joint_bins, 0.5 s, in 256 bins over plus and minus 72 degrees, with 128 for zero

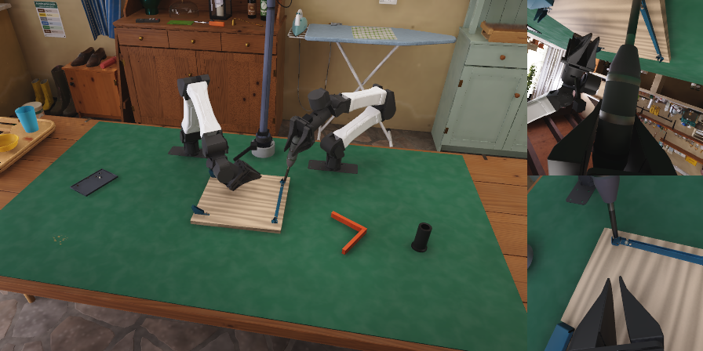R joints 35 22 110 44 45 96, 264 30 66, -37 61 -70, 86 51 -1, 12. L joints 49 -67 154 23 101 13, 230 140 159, 75 -57 -33, 56 82 -14, 35. Camera 1441 267 916, -80 -15 -58, -18 98 0

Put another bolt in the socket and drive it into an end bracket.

128 128 128 128 128 128 43 128 128 128 128 128 128 85
